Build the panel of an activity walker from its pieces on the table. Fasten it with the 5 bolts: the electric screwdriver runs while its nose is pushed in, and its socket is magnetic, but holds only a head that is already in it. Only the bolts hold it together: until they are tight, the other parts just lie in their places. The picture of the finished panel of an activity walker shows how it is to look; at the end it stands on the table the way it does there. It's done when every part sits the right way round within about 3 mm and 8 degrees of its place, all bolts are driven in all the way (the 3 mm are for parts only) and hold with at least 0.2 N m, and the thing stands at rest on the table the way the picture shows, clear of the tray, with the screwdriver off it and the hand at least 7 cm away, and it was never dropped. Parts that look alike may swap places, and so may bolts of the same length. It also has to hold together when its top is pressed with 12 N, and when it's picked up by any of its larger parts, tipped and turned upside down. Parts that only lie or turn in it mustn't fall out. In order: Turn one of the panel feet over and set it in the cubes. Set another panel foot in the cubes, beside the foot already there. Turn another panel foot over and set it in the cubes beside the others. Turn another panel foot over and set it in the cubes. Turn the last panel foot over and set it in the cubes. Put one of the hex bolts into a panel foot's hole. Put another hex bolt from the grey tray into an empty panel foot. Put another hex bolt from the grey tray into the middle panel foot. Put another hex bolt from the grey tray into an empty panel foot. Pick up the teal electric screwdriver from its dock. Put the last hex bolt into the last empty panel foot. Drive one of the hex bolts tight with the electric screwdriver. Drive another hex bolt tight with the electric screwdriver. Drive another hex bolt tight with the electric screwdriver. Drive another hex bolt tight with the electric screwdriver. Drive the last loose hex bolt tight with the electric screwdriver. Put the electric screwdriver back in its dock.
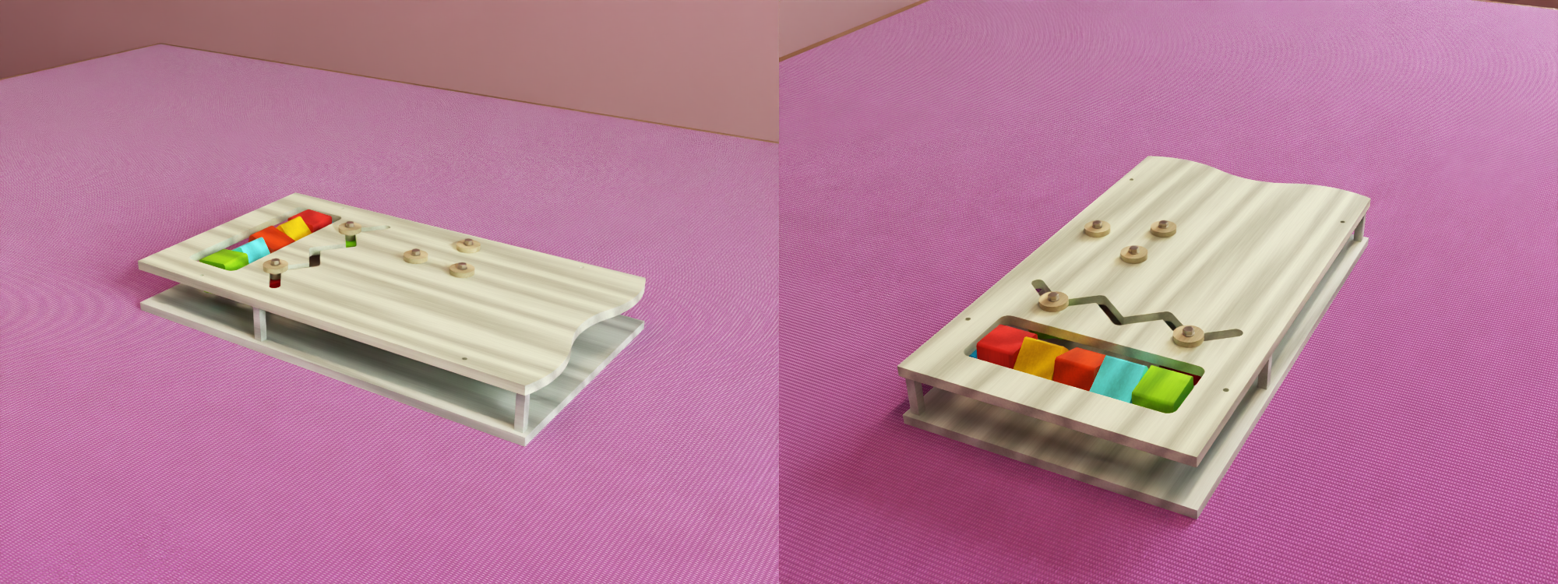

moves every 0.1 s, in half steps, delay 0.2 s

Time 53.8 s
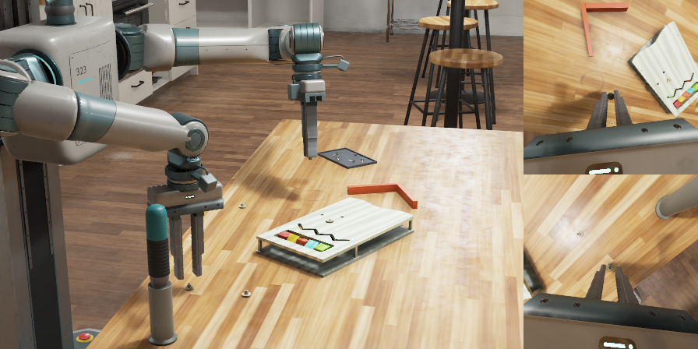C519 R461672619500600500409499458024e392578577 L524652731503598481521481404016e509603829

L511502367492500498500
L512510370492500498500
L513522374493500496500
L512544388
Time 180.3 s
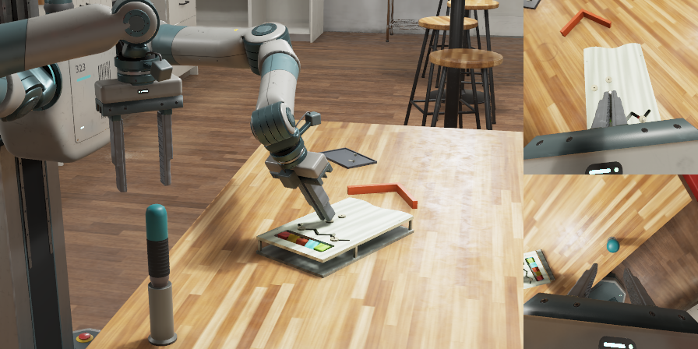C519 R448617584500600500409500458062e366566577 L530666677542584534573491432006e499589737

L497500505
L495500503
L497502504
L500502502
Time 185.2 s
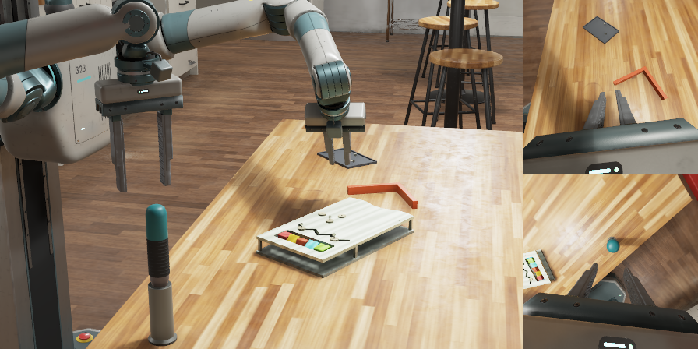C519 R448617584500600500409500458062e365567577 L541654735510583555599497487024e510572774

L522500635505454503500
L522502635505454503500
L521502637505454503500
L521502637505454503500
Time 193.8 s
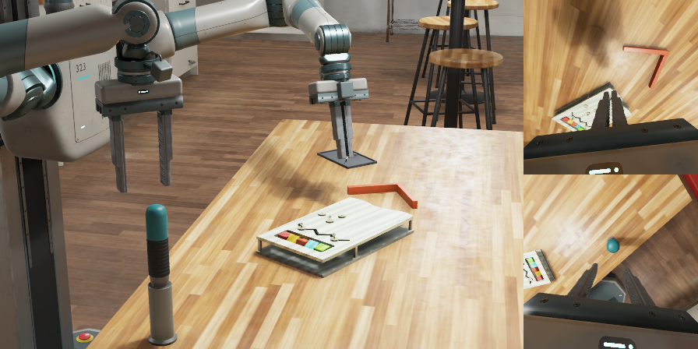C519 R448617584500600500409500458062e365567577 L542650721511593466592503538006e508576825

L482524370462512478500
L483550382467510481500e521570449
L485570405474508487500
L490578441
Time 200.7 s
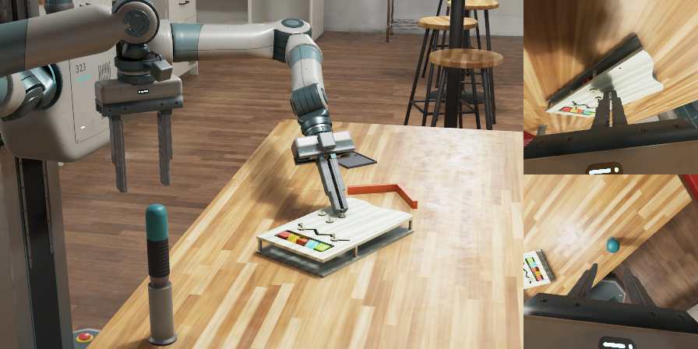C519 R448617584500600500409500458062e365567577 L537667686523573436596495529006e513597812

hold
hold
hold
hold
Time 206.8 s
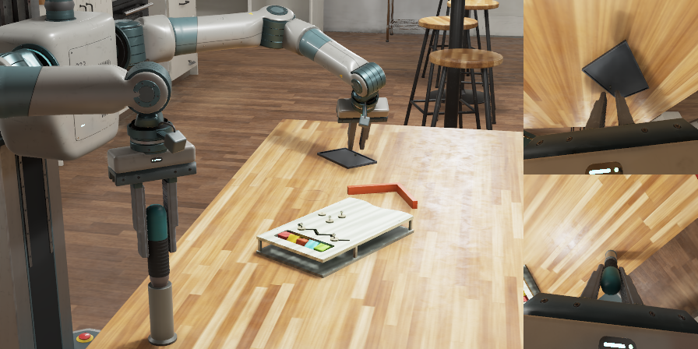C519 R454641573501600500409501458035e368574574 L559673823496582558400500493020e503593842

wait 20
L498500502
L497504504
L497508504498500500492
L497514504
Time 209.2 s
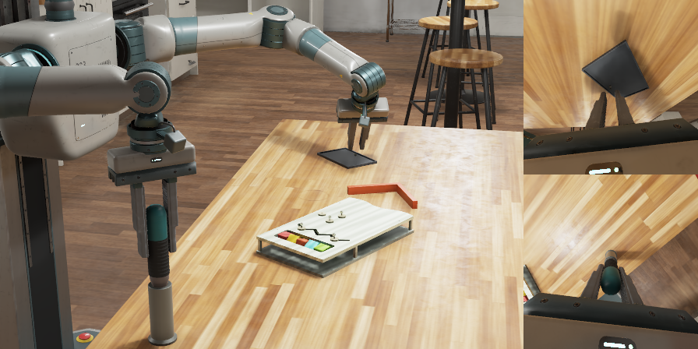C519 R454641573501600500409501458035e368574574 L559673823496582557400500493020e503593842

L498514502
L498512502500500500500
L498506502500506500500
L496502501500516500500
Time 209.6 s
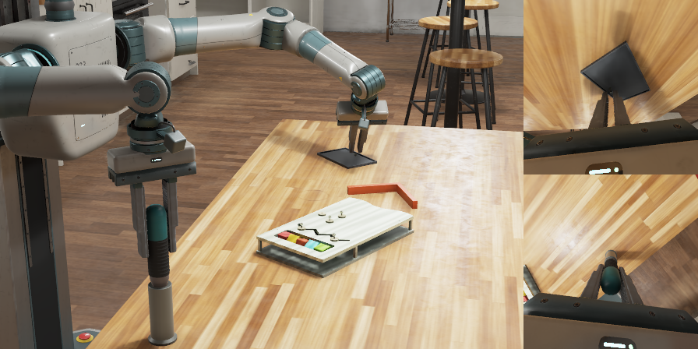C519 R454641573501600500409501458035e368574574 L558675823496582557400500493012e503594842

L492500500500526500500
L489500502500532500500
L489500502500534500500
L491500502500534500500
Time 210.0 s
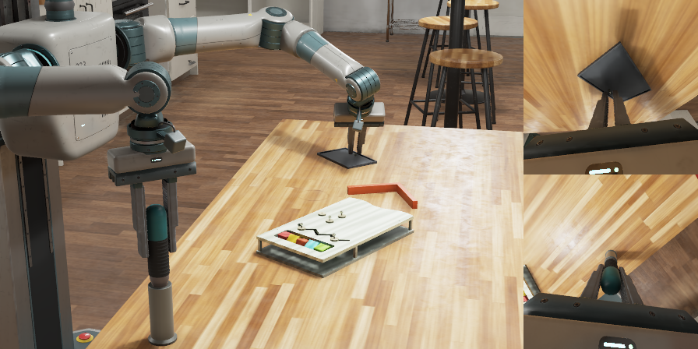C519 R454641573501600500409501458035e368574574 L558676823501582557400500503012e502594844

L491500502500530500500
L494496501
L498490500500506500500
L502480498500490500500
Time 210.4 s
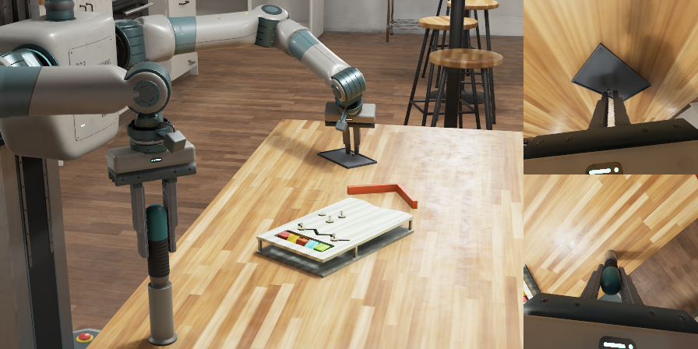C519 R454641573501600500409501458035e368574574 L557676824512582556402500521012e499594849

L503476496500484500510
L502478498500486500500
L500484500
hold
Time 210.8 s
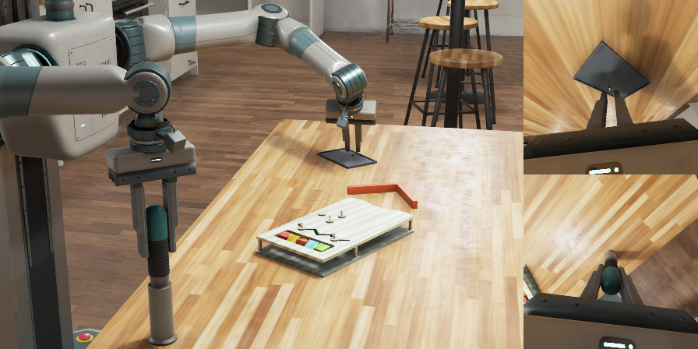C519 R454641573501600500409501458035e368574574 L557674823510582556402500517022e499593849

hold
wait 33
L498500502
L498506502
L498512502500498500494
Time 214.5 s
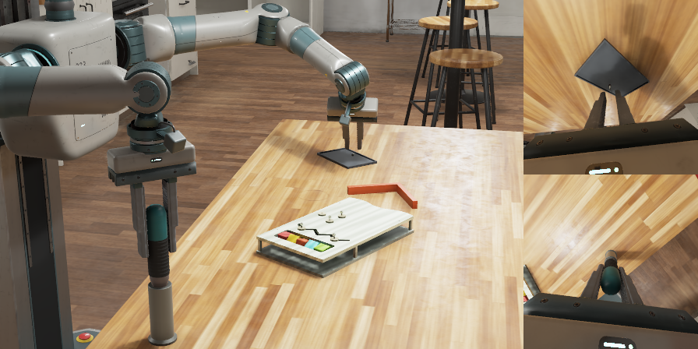C519 R454641573501600500409501458035e368574574 L557672823509582557401500516022e499592848

L498520500
L498522500
L498520500
L498512502
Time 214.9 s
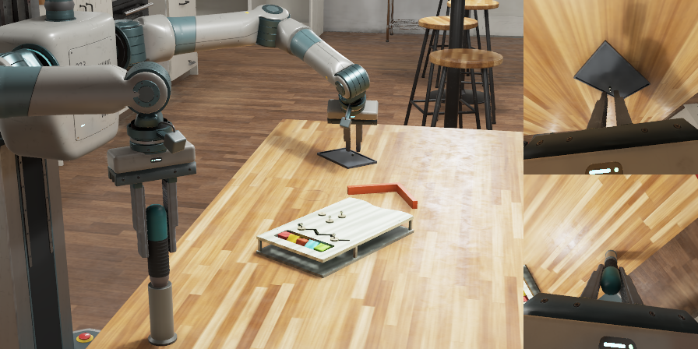C519 R454641573501600500409501458035e368574574 L557675823508582557401500515016e500593848

L500506500
hold
hold
L498500500498500500484
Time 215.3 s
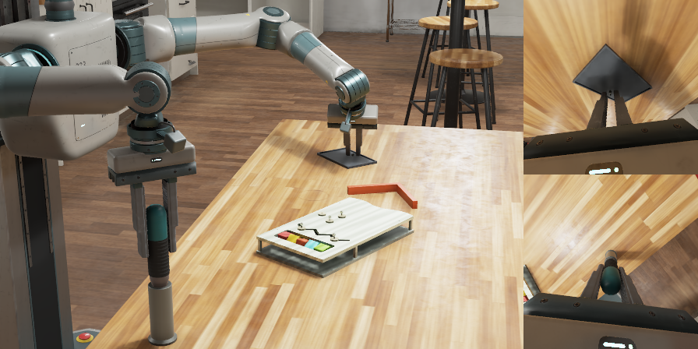C519 R454641573501600500409501458035e368574574 L557677823508582557401500515016e500595848

hold
hold
L498498502500500500500
hold
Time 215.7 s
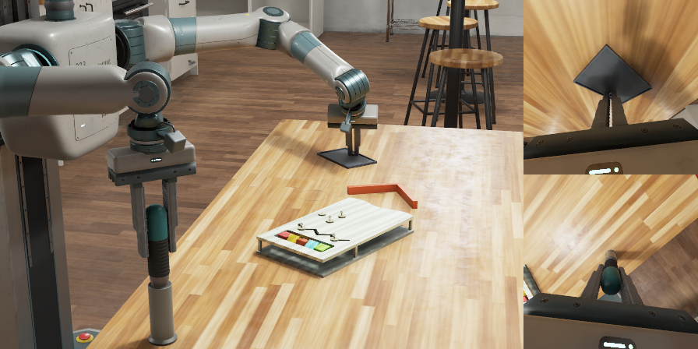C519 R454641573501600500409501458035e368574574 L557677823509582556401500515006e500595848

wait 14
L498482500
L496458499e500476500
Re510496500 L493422493496500501500
L491396482489500502500
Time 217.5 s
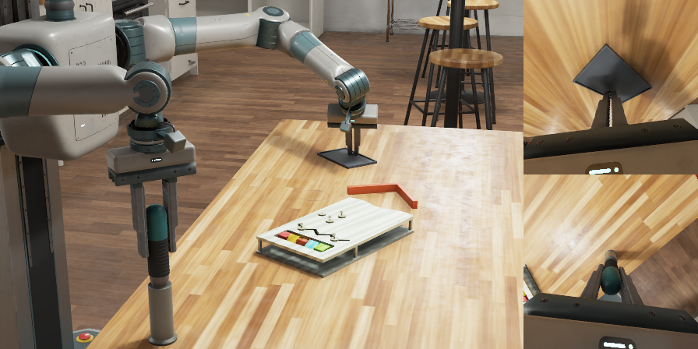C519 R454641573501600500409501458035e368574574 L557676823509582557401500515006e500594848

L486390458479500504500
L483396433470502506500e493454505
L478418408466502507500
L475440391464502507500
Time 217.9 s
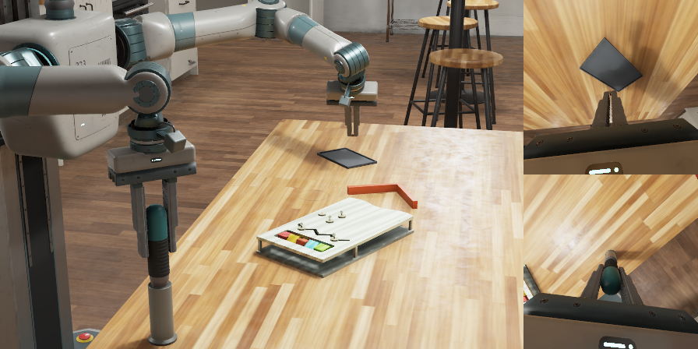C519 R454641573501600500409501458035e368574574 L556660819508586550401500515006e498588850

L474464378462502507500
L472482376462502507500
L471492374460502508500
L471496374460502508500e513504478
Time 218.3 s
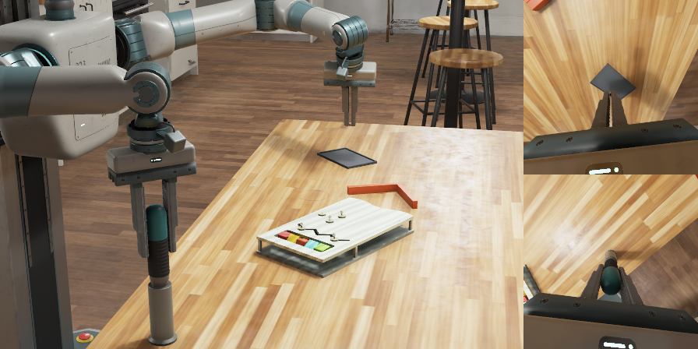C519 R454641573501600500409501458035e368574574 L552651801505595532401500517006e498583849

L471496374460502506500
L473496374460502506500
L471496374460502506500
L471498372460504506500
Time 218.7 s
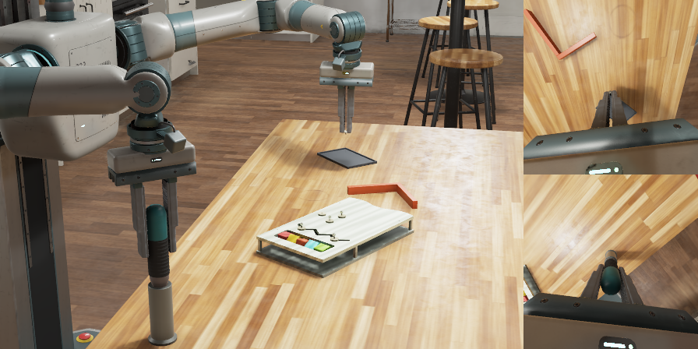C519 R454641573501600500409501458035e368575574 L547650780501599510402499518006e500583846

L471498372458504506500
L471498372458504506500e515522477
L471498372458502508500
L471498372460502508500
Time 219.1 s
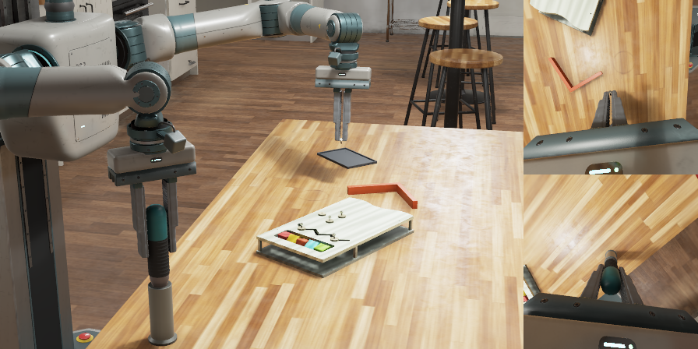C519 R454641573501600500409501458035e368575574 L543650759497599488402500520006e503586842

L471498372460502506500
L471498374460502506500
L471498374460502506500
L472500376460502506500
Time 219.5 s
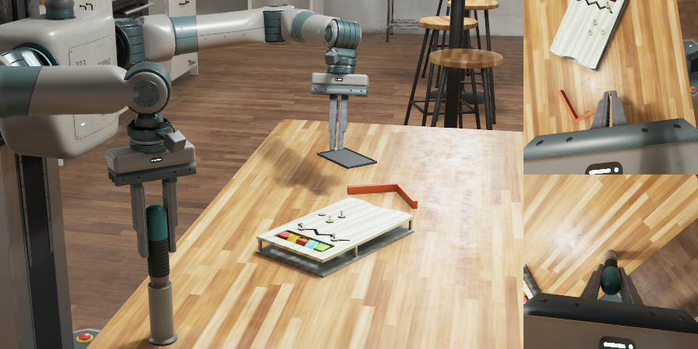C519 R454641573501600500409501458035e368574574 L538650737493594466402500521006e505590837

L474502374460502506500
L478504375458502506500e515550458
L476512375460502506500
L476520377460502506500
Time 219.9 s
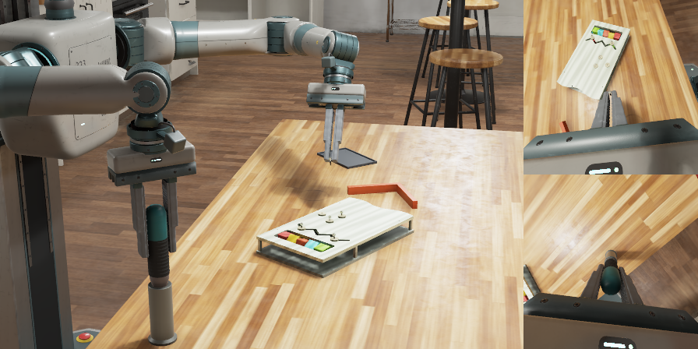C519 R454641573501600500409501458035e368574574 L533650717489584447403501523006e508597832

L474540387466502505500
L477560401473500503500
L483570431484500501500
L490568461
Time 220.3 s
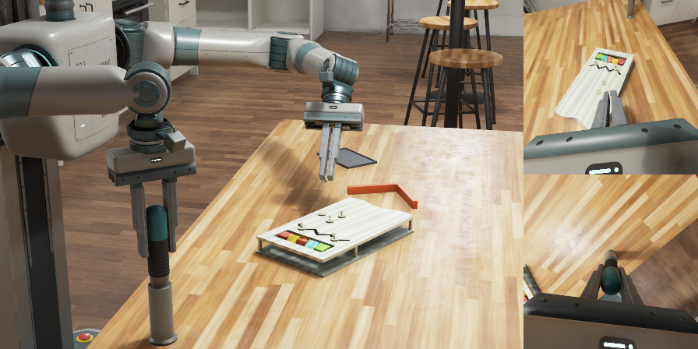C519 R454641573501600500409501458035e368575574 L529654696484571431403502524006e510607824

L497548487
L498528498
hold
hold
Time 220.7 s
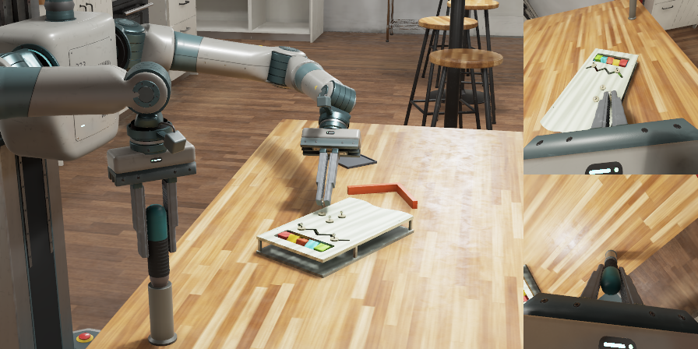C519 R454641573501600500409501458035e368574574 L528664689484567427403503524006e510616819

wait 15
L498500502500500502500
L498504502500500508500
L496508501503498513500
L493508503
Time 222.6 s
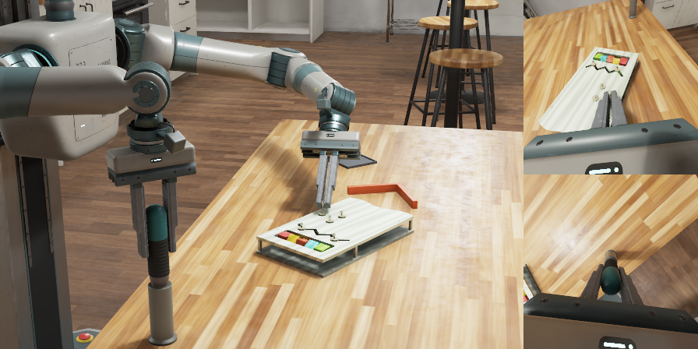C519 R454641573501600500409501458035e368575574 L528665689484567428403503524006e510616819

L494508501
L496504499500500502500
L500502498
L502500500
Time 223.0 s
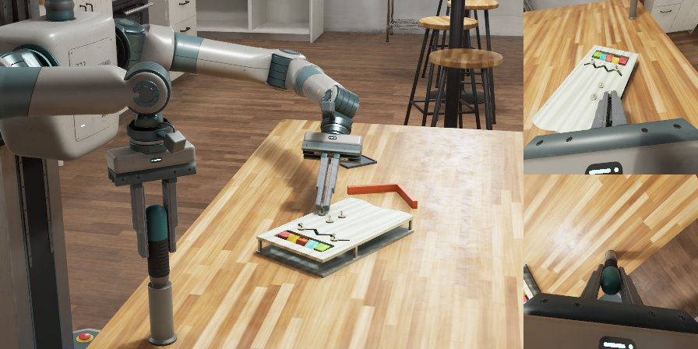C519 R454641573501600500409501458035e368574574 L527667689481567428403497523006e510617817

L504500503
L501500504
L497500505
L495500503
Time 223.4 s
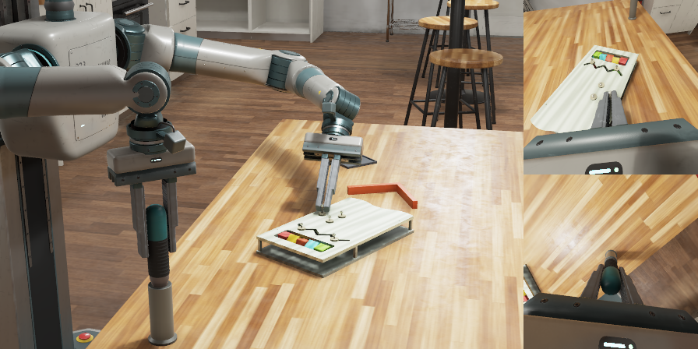C519 R454641573501600500409501458035e368575574 L528667689481567428403496523006e510618817

L494498499
L498500500
hold
L500500500
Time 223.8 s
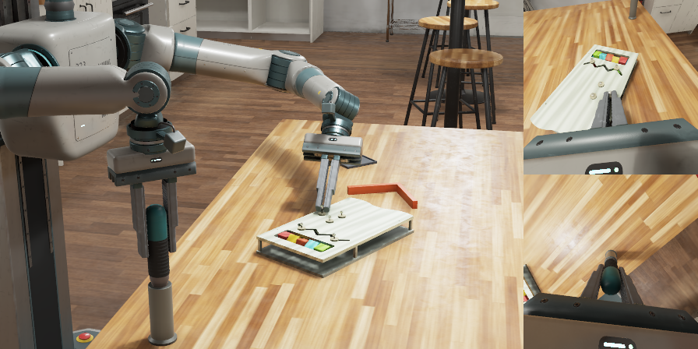C519 R454641573501600500409501458035e368575574 L527667689481567428403497523006e509618817

hold
hold
hold
hold
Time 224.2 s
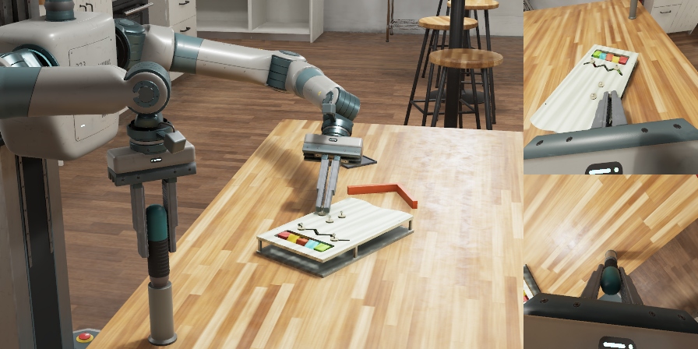C519 R454641573501600500409501458035e368575574 L528668689481567428403496523006e510618817

hold
hold
hold
hold
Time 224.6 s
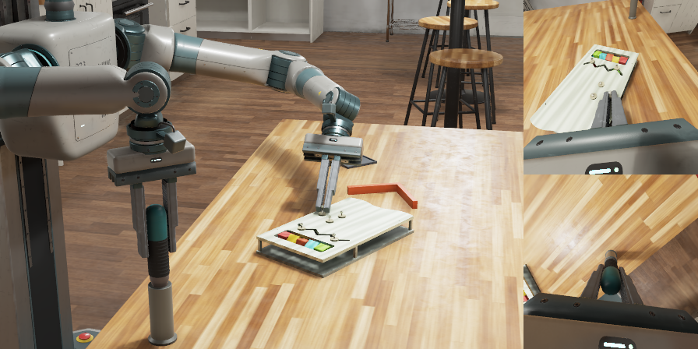C519 R454641573501600500409501458035e368575574 L528668689481567428403496523006e510618817

hold
hold
hold
hold
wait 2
